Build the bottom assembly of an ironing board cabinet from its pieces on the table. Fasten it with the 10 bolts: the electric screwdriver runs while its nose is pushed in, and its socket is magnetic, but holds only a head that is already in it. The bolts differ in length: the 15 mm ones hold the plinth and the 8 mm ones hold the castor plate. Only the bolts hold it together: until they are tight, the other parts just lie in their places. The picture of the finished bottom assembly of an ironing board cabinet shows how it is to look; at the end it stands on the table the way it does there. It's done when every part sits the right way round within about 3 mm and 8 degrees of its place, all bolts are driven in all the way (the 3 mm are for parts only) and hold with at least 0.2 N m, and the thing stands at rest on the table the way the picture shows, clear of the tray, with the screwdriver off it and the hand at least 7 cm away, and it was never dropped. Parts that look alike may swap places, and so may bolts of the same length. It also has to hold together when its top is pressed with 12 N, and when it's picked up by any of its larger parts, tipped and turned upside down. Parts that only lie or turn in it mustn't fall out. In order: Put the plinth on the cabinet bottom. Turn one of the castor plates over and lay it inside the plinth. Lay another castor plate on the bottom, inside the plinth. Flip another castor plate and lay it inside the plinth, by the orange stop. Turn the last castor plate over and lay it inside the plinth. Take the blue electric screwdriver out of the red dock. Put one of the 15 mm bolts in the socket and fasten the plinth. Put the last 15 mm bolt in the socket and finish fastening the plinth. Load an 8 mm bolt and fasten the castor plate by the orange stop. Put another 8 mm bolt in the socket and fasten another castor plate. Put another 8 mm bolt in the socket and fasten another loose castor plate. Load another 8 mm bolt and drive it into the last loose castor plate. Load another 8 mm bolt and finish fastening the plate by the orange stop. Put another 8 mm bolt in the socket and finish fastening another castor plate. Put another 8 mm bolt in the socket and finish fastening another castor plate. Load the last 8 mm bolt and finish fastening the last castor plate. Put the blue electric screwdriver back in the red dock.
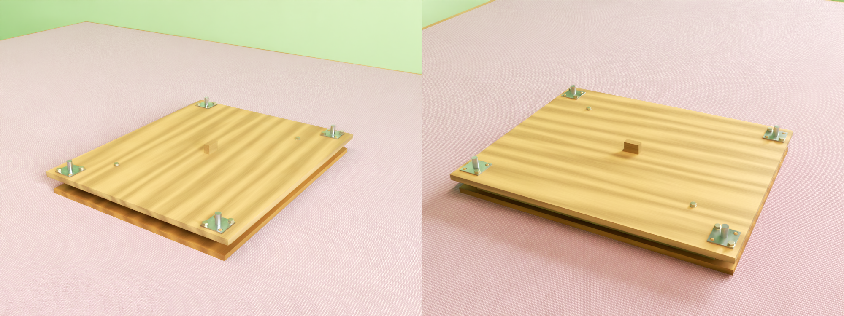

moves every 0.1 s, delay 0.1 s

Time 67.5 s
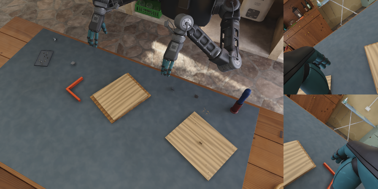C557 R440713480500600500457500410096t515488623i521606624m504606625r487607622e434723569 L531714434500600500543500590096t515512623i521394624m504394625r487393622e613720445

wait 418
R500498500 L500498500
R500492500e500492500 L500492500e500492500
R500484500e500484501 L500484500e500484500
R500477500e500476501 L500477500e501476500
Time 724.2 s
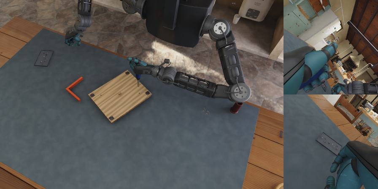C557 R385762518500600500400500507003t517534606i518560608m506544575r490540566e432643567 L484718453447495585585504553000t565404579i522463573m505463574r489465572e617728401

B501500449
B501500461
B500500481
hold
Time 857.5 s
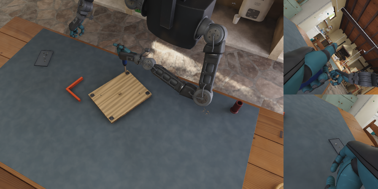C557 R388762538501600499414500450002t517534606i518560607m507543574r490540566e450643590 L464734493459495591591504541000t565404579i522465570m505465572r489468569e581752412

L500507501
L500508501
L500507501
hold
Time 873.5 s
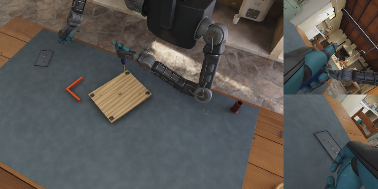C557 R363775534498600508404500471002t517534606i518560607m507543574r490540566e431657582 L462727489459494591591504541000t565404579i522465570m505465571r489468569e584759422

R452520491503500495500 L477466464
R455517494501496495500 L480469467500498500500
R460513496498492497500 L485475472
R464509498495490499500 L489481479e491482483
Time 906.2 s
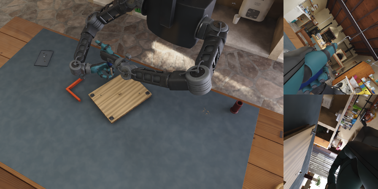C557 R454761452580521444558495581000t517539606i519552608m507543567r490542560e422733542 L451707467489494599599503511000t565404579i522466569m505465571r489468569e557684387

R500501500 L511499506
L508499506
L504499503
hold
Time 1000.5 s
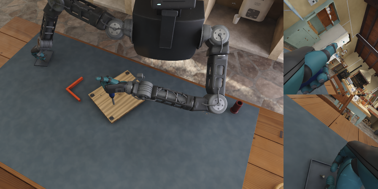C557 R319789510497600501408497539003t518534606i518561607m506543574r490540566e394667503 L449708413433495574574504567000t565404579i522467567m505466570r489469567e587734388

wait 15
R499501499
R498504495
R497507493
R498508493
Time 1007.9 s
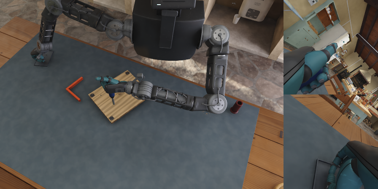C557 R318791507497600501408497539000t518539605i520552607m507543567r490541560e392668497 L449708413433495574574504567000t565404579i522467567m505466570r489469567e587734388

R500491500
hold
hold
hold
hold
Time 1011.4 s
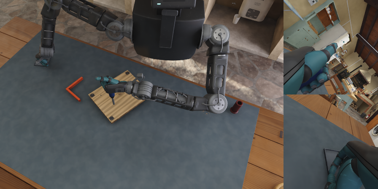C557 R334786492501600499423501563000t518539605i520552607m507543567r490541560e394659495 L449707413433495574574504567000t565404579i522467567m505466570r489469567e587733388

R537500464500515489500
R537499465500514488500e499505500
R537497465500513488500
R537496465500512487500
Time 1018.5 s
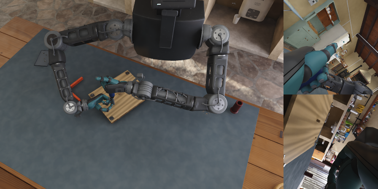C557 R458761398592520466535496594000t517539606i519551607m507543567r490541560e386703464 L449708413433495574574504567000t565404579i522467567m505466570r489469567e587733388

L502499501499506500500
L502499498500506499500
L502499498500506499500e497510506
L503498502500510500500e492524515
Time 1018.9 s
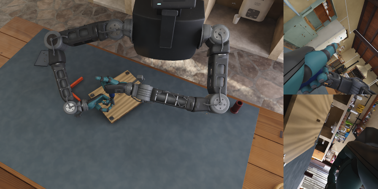C557 R458761398592520466535497594000t517539606i519551607m507543567r490541560e386703463 L450708413438495579579504562000t565404579i522467567m505466570r489469567e587729386

L504498504499513500500
L505498502499514500500
L505498502499514500500
L504498502500515500500
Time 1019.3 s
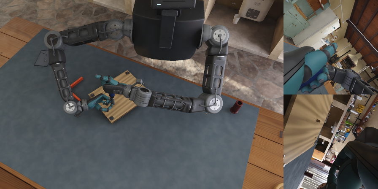C557 R458761398592520466535496594000t517539606i519551607m507543567r490541560e386703464 L452707415453495588588504547000t565404579i522467567m505466570r489469567e583738392

R500500500 L503498502500514500500
L499500498499510500500
L495501494
L493501493499502499500
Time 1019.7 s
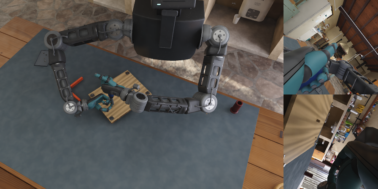C557 R458761398592520466535496594000t517539606i519551607m507543567r490541560e386703464 L454707415469495595595504531000t565404579i522467567m505466570r489469567e577739394

L494502495
Rt500501499 L496501497
hold
hold
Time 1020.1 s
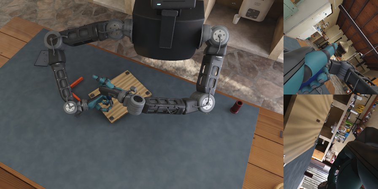C557 R458761398592520466535496594000t517539606i519551607m507543567r490541560e386703463 L451707413470495595595504530000t565404579i522467567m505466570r489469567e574738394

Rt500502500
hold
hold
hold
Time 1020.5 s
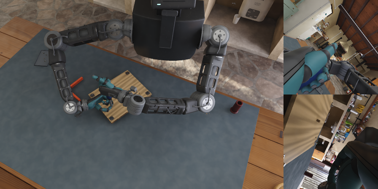C557 R458761398592520466535496594000t517539606i519552607m507543567r490541560e386703463 L452707413470495595595504531000t565404579i522467567m505466570r489469567e574738394

hold
hold
hold
hold
Ri501497498
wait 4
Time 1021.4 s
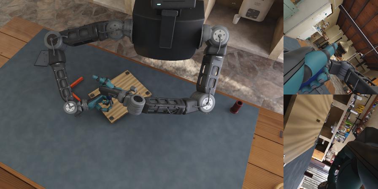C557 R458761398592520466535496594000t517539606i520551607m507543567r490541560e386703463 L452707413470495595595504531000t565404579i522467567m505466570r489469567e574738394

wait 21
L500500500
hold
hold
L500500500
L500501500
hold
hold
hold
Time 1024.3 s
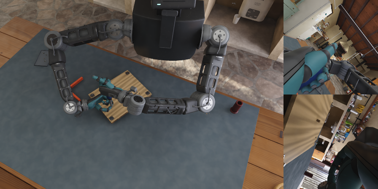C557 R458761398592520466535496594000t517539606i520551607m507543567r490541560e386703463 L452708413470495595595504531000t565404579i522467567m505466570r489469567e574739394

L500500499
hold
L500501500
hold
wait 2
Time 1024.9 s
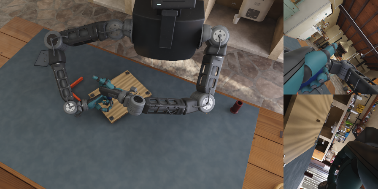C557 R458761398592520466535496594000t517539606i520551607m507543567r490541560e386703463 L452708413470495595595504531000t565404579i522467566m505466570r489469567e574739394

L500500499
hold
hold
L500500500
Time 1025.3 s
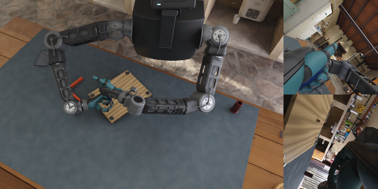C557 R458761398592520466535496594000t517539606i520551607m507543567r490541560e386703463 L452708413470495595595504531000t565404579i522467566m505466570r489469567e574739394

L500500501m500497494
hold
hold
L499500500
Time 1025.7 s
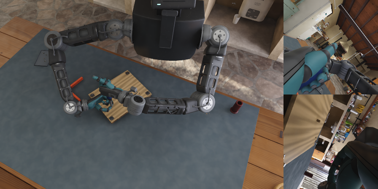C557 R458761398592520466535496594000t517539606i520551607m507543567r490541560e386703463 L452709413470495595595504531000t565404579i522467566m505466570r489469567e574739394

hold
hold
L499499500
L499499499
Rt501502499 L500500499
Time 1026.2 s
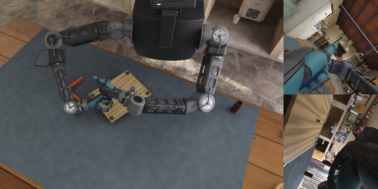C557 R458761398592520466535496594000t517539606i520551607m507543567r490541560e386703463 L451709413470495595595504531000t565404579i522467566m505466570r489469567e574739394

hold
L501500499
Rt500502499
L500499500
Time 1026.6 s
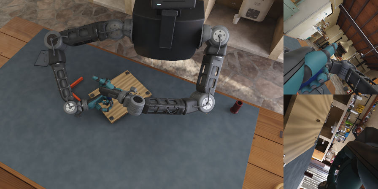C557 R458761398592520466535496594000t518539606i520551607m507543567r490541560e386703463 L452709413470495595595504531000t565404579i522467566m505466570r489469567e574739394

hold
L500500501
hold
hold
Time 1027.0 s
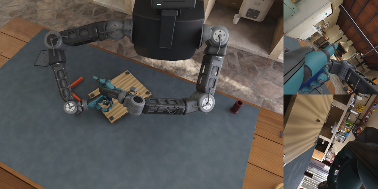C557 R458761398592520466535496594000t518539606i520551607m507543567r490541560e386703463 L452709413470495595595504531000t565404579i522467566m505466570r489469567e574739394

Ri500498499
hold
hold
hold
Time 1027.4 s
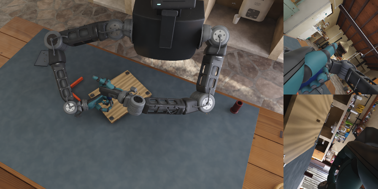C557 R458761398592520466535496594000t518539606i519552608m507543567r490541560e386703463 L452709413470495595595504531000t565404579i522467566m505466570r489469567e574739394

hold
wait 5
L500498500
L500497500
Ri500497498 L500495499
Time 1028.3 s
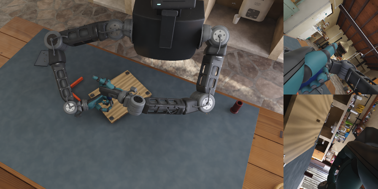C557 R458761398592520466535496594000t518539606i519552608m507543567r490541560e386703463 L452708413470495595595504531000t565404579i522467566m505466570r489469567e574739394

L500494500
L501494501
L503495503
L507497506
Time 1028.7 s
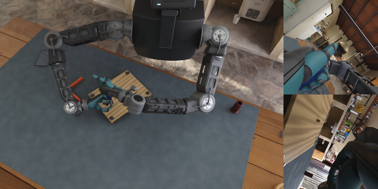C557 R458761398592520466535496594000t518539606i519551608m507543567r490541560e386703463 L452706414470495595595504531000t565404579i522467566m505466570r489469567e574738394

L509499508
L508500508
L506499506
hold
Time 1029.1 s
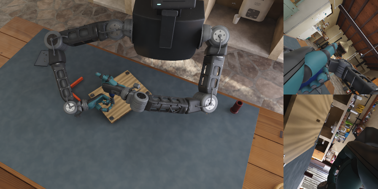C557 R458761399592520466535496594000t518539606i519551608m507543567r490541560e386703463 L455706417469495595595504531000t565404579i522467566m505466570r489469567e577739394

hold
hold
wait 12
L499501499
L498503498
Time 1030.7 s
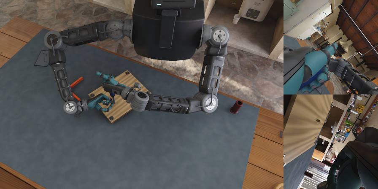C557 R458761398592520466535496594000t518539606i519551608m507543567r490541560e386703463 L456706417470495595595504531000t565404579i522467566m505466570r489469567e578739394

L497504497
L497503497
L497502498
Rt499502499
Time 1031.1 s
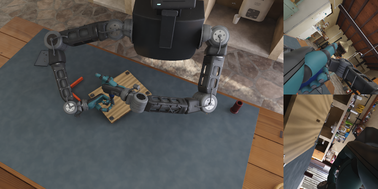C557 R458761398592520466535496594000t518539606i519551608m507543567r490541560e386703463 L454708416470495595595504531000t565404579i522467566m505466570r489469567e577740394

hold
hold
Rt500502499
hold
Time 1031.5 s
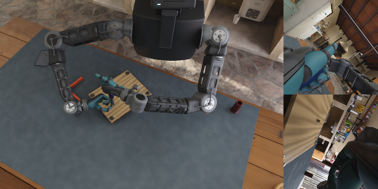C557 R458761398592520466535496594000t517539606i519551608m507543567r490541560e386703463 L454708416470495595595504531000t565404579i522467566m505466570r489469567e577740395

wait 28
L501499501
L501499502
hold
L500500501
hold
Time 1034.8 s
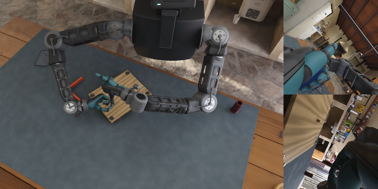C557 R458761398592520466535496594000t517539606i519551608m507543567r490541560e386703463 L455708416470495595595504531000t565404579i522467566m505466570r489469567e577740394

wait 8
Rt501502499
hold
hold
hold
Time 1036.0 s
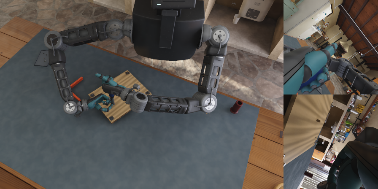C557 R458761398592520466535496594000t517539606i519551608m507543567r490541560e386703463 L455708417470495595595504531000t565404579i522467566m505466570r489469567e577740395

hold
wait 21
Rt500502499
hold
hold
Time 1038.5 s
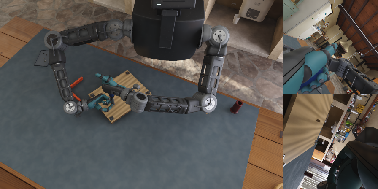C557 R458761398592520466535496594000t517539606i519551608m507543567r490541560e386703463 L455708417470495595595504531000t565404579i522467566m505466570r489469567e577740395

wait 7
R496501502499499502500
R488503508498497505500
R479506514496495509500
R470510521494493513500
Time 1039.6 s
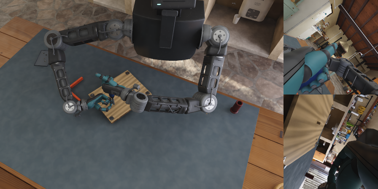C557 R456762400592522467534499594000t517539606i519551608m507543567r490541560e386702464 L455708417470495595595504531000t565404579i522467566m505466570r489469567e577740395

R463512525492491515500
R459512528492490516500
R458512529493490516500
R458512529493490516500
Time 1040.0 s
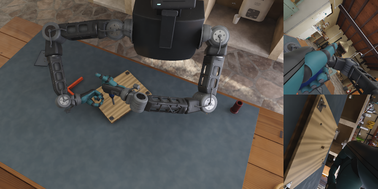C557 R442767410589538475521514597000t517539606i519551608m507543567r490541560e385694471 L455708417470495595595504531000t565404579i522467566m505466570r489469567e577740395

R458512529493489516500
R459510529493489515500
R459509529493489514500
R458508530493489514500
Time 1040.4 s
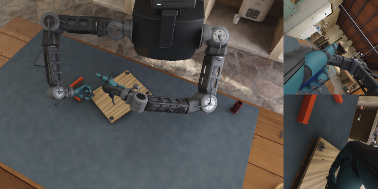C557 R424772423582554483502527596000t517539606i519551608m507543567r490541560e385684478 L455708417470495595595504531000t565404579i522467566m505466570r489469567e577740395

R458508531493488514500
R458508531494488514500
R458509531494488514500e507480517
R457508531494488514500
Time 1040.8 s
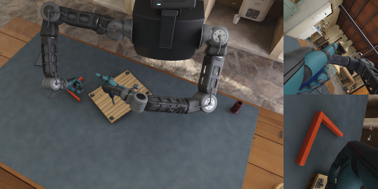C557 R406777436572568489481535592000t517539606i519551608m507543567r490541560e387674485 L455708417470495595595504531000t565404579i522467566m505466570r489469567e577740395

R458508532494487514500
R459509533494487514500
R459509532494488513500
R458507531495488513500
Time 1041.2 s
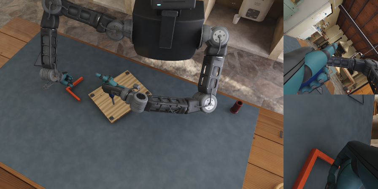C557 R388781449559580495458537583000t517539606i519551607m507543567r490541560e390666491 L455708417470495595595504531000t565404579i522467566m505466570r489469567e577740394

R457506531496488514500
R458505532496488514500e507488509
R459505533496489514500
R459505532496490514500
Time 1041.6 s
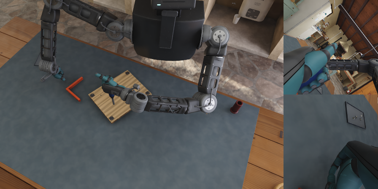C557 R370784463544590498438532571000t517539606i519551607m507543567r490541560e393660494 L455708417470495595595504531000t565404579i522467566m505466570r489469567e577740394

R459505533496490514500
R459503532497490513500
R460502533497490513500e502499505
R460502534497490512500
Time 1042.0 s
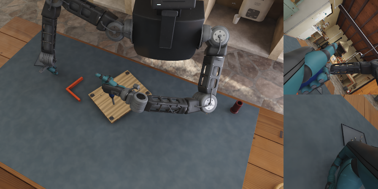C557 R353786476527596498423523559000t517539606i519551607m507543567r490541560e395657495 L455708417470495595595504531000t565404579i522467566m505466570r489469567e577740394

R460501534497490512500
R461501535498490511500
R461501535499490511500
R461502535501489510500
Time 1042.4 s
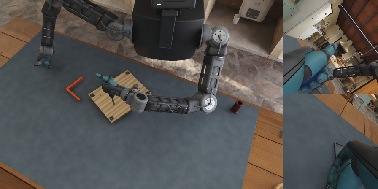C557 R335787491511599497412511546000t517539606i519551607m507543567r490541560e395658497 L455708417470495595595504531000t565404579i522467566m505466570r489469567e577740395

R465503531502489509500
R473504524502490507500
R483507515502493505500
R490509508501496503500
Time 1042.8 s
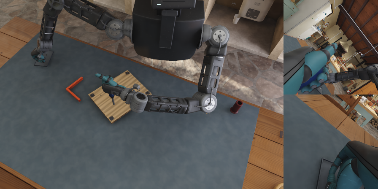C557 R321788504499600500405499532000t517539606i519551607m507543567r490541560e395665502 L455708417470495595595504531000t565404579i522467566m505466570r489469567e577740395

R495510503
R498510501
R499508500
R500504500i500498499
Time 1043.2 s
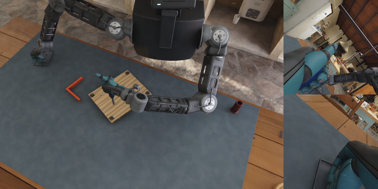C557 R318792506497600501404497529000t517539606i519551607m507543567r490541560e394670504 L455708417470495595595504531000t565404579i522467566m505466570r489469567e577740395

hold
R500500500
hold
hold
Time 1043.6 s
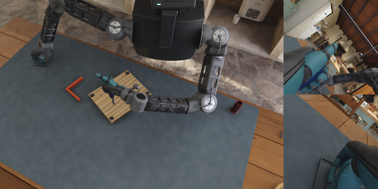C557 R318793506497600501404497529000t517539606i519551607m507543567r490541560e394671505 L455708417470495595595504531000t565404579i522467566m505466570r489469567e577740395

hold
hold
hold
R500501500
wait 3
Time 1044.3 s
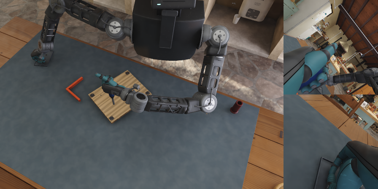C557 R318793506497600501404497529000t517539606i519551607m507543567r490541560e394671505 L455708417470495595595504531000t565404579i522467566m505466570r489469567e577740395

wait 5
Ri500499499
Rt500501500i500499500
Rt500498500i500502500
Rt500496500i500504500
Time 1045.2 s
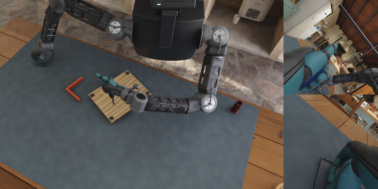C557 R318793506497600501404497529000t517539606i519551607m507543567r490541560e394671505 L455708417470495595595504531000t565404579i522467566m505466570r489469567e577740395

hold
Rt500499500i499504500m500500502r500499502
Rt500498500i499505500m500500505r500499504
Rm500500502r500499505
